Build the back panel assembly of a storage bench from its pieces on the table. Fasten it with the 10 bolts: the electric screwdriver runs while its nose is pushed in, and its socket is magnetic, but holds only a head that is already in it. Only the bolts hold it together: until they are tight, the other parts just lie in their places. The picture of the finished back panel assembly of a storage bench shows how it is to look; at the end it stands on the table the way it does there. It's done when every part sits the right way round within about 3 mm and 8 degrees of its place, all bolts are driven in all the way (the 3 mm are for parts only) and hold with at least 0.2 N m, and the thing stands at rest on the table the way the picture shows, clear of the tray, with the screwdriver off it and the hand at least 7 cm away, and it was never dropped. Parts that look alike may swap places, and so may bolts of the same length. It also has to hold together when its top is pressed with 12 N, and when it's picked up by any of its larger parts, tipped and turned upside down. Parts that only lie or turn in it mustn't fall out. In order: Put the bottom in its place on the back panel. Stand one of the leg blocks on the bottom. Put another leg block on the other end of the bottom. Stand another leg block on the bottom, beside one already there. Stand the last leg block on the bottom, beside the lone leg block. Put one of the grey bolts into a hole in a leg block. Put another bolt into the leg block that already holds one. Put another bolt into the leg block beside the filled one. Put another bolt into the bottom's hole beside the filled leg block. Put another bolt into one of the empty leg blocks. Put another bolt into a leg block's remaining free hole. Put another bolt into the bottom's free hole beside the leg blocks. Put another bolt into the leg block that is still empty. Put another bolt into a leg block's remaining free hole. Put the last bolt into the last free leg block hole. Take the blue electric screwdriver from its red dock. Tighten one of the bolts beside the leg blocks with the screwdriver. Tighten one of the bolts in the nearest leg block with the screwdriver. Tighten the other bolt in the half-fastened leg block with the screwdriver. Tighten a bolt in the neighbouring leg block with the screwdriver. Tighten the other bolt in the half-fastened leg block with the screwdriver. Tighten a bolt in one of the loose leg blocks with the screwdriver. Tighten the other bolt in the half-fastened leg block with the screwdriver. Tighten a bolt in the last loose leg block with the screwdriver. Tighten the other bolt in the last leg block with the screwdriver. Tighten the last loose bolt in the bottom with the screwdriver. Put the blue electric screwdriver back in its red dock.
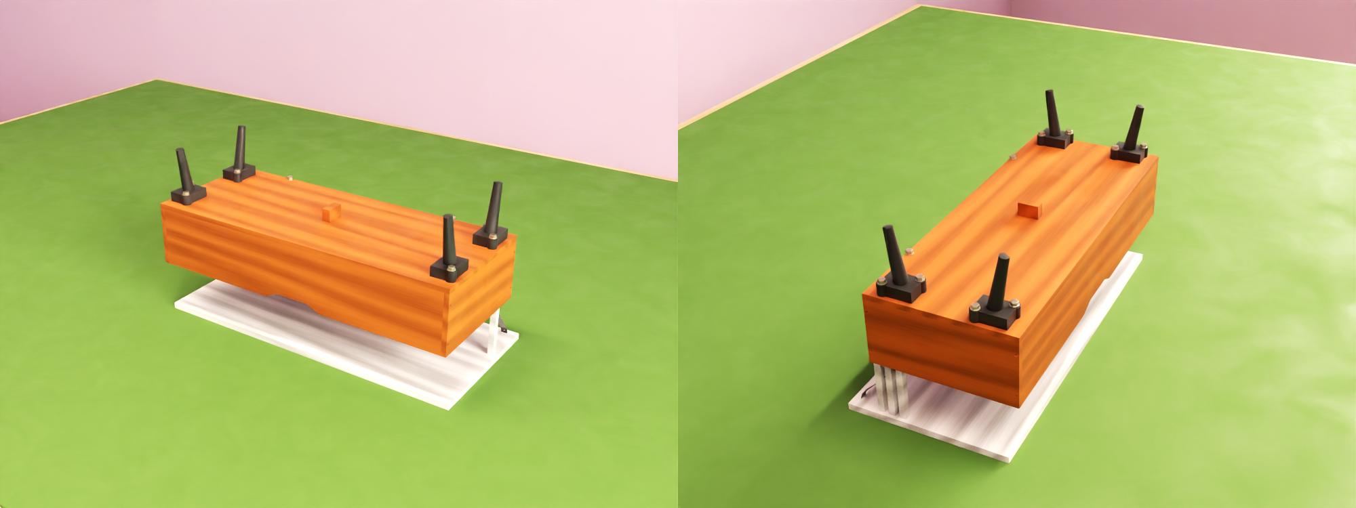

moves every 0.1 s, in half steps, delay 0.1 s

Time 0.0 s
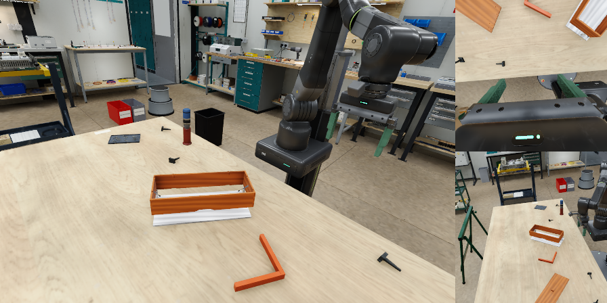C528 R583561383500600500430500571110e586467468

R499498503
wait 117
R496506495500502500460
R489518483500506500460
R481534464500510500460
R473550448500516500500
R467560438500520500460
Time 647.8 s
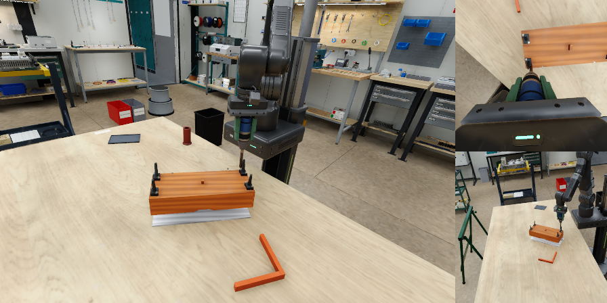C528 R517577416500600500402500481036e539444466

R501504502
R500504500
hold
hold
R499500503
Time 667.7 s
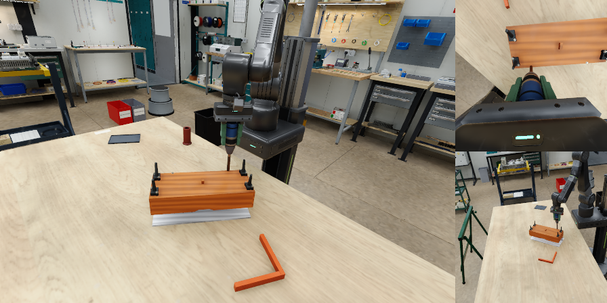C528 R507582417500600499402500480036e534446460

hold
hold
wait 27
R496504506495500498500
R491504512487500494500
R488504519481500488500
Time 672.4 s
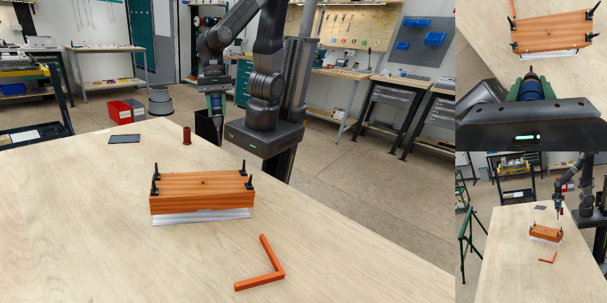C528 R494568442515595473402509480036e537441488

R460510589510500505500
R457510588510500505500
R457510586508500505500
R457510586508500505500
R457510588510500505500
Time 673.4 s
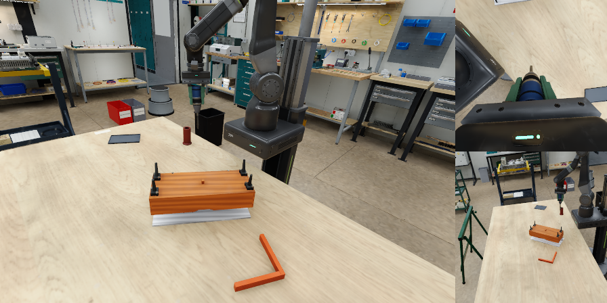C528 R470573489506599488402503481036e524442489

R459512587510500505500
R459512587510500505500
R462522582508500505500
R467534574508500505500
R477534553508500504500
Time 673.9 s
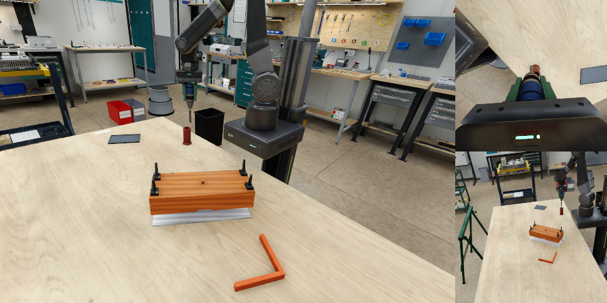C528 R459577513501600496402500481036e511445495

R484530533505500502500
R493518517
hold
hold
hold
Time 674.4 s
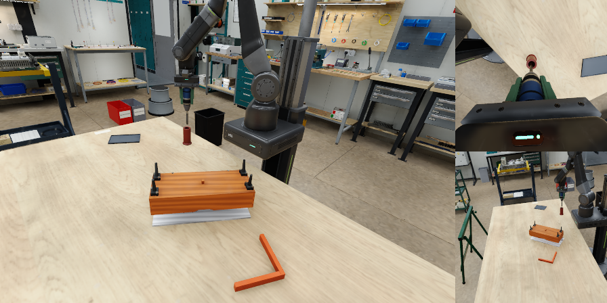C528 R455584522499600499402499481036e502449498

hold
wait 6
R502502499
R499520498
R497540499
R498556501
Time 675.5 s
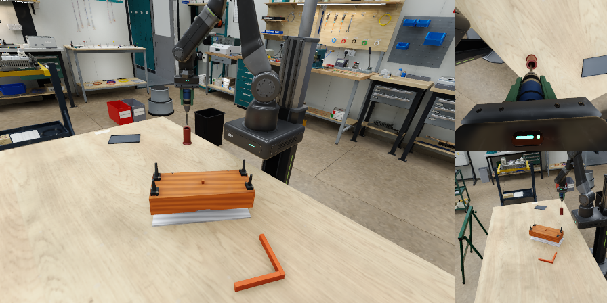C528 R455587522499600499402499481036e497451499

R500564500
R501564497
R501558497
R503542497
R504526499
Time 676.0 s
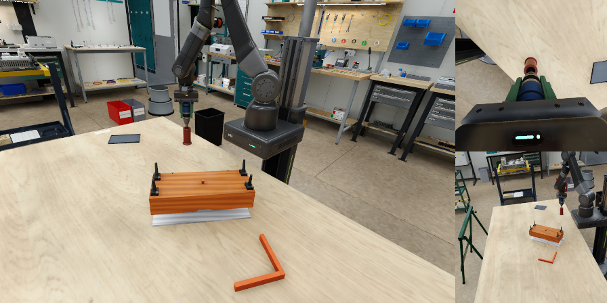C528 R454603522499600499402499481036e483459501

R502518499
R500518500500500500526
R502510499
hold
hold
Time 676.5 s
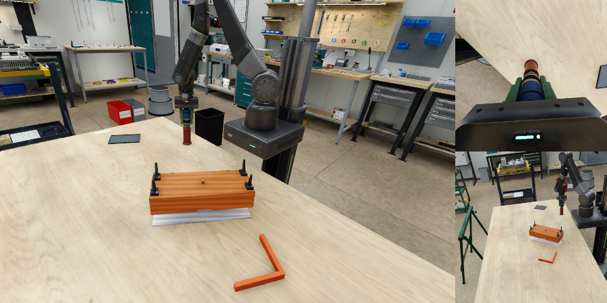C528 R455609521500600499402500481036e477463502

hold
hold
R502498499
hold
hold
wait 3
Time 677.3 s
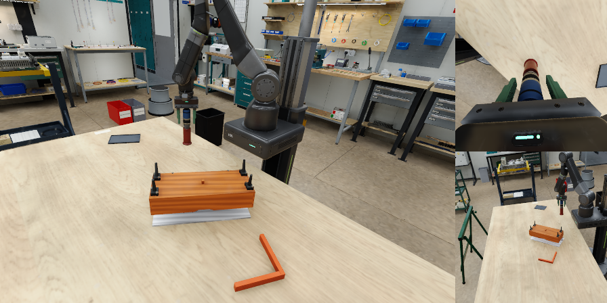C528 R454609522500600499402499481062e477463502

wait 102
R502486499
R502466499
R502442499
R504422499
R507408495
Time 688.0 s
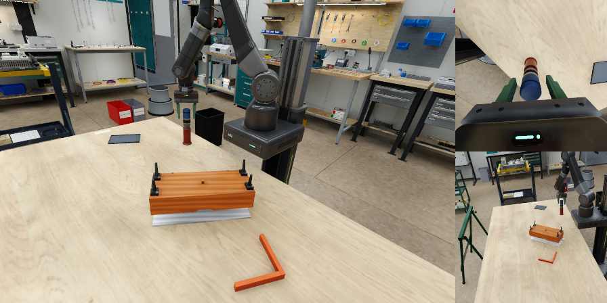C528 R454597522499600499402499481062e489455500

R512400491503498501500
R530418472504494505500
R555448446505490507500
R563472428507488508500
R563486420507486508500
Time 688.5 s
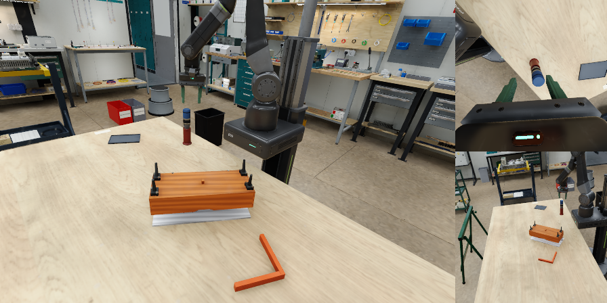C528 R463580513495600503403496476062e511445494

R554498414507486508500
R543508408508486510500
R536514404507486508500
R531518404507488508500
R529520404507488508500
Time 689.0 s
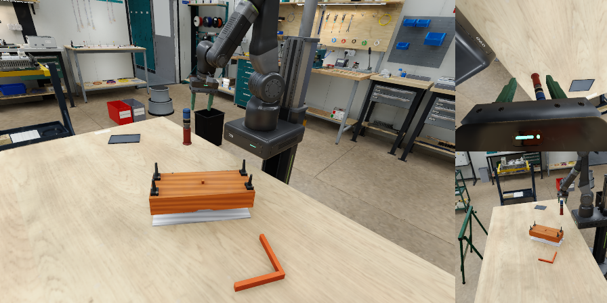C528 R475580489486599510408491463062e527442486

R531522404507486508500
R536522406509486507500
R543522408508486505500
R552522413508486505500
R561522423509486507500
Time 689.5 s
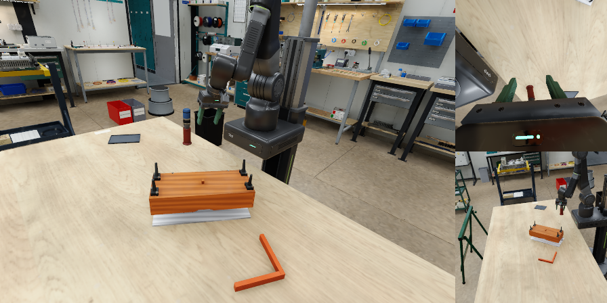C528 R486586464477596517414488451062e526444472

R572522434509486507500
R580522444511486507500
R586522456510486505500
R593522464510488505500
R595522470512488504500
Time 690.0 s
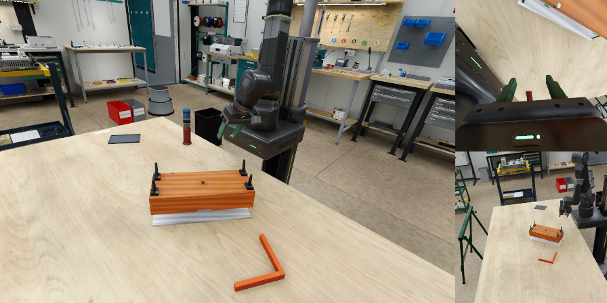C528 R507591448467592523422488439062e537448453

R596524472512488504500
R594526472512488504500
R592528471512490504500
R587534464514490503500
R582540457514488503500
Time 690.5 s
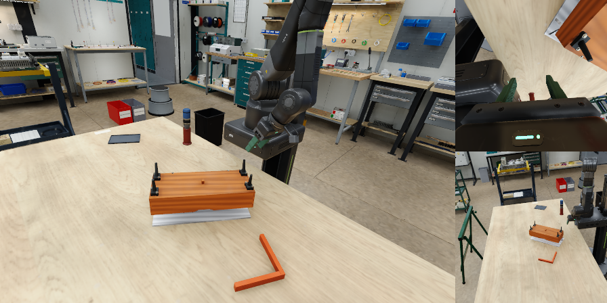C528 R535599439458586530431492428062e568459438

R579546454514488503500
R573550455514490503500
R561550457512492504500
R547548460511492502500
R531536469509494501500
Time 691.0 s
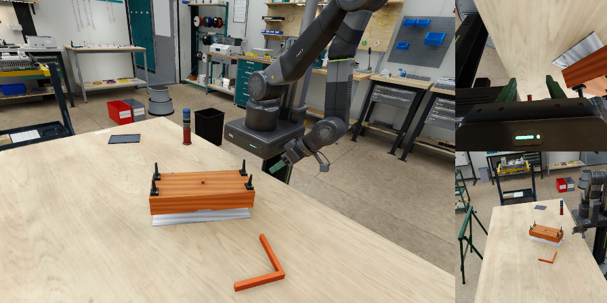C528 R552611428452580535438497422062e584472428

R518524481504496501500
R507512491
hold
hold
hold
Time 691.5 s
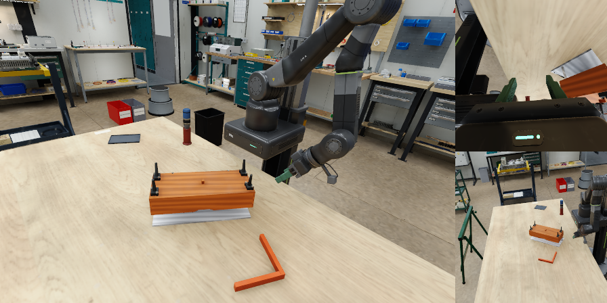C528 R556615424451579537440500420062e589480424

hold
hold
hold
hold
hold
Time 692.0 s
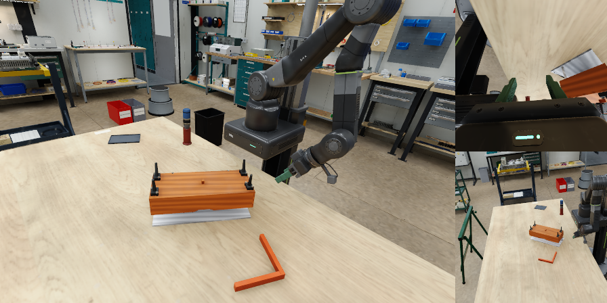C528 R556615424451579537440500420062e589479424

done
